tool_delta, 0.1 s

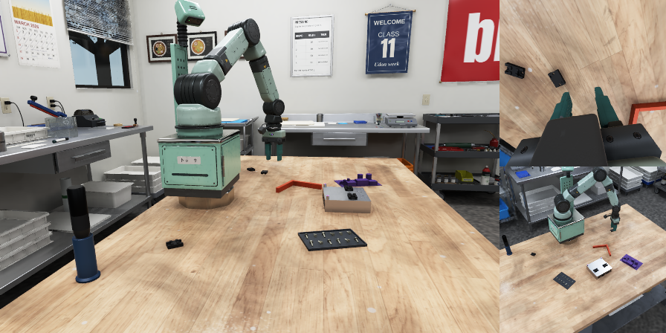R 103 287 1458, 0 100 0, 88 0 -48, 43. Camera 372, 0 22 98, 100 2 0

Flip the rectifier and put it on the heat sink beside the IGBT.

R523459509500500484500
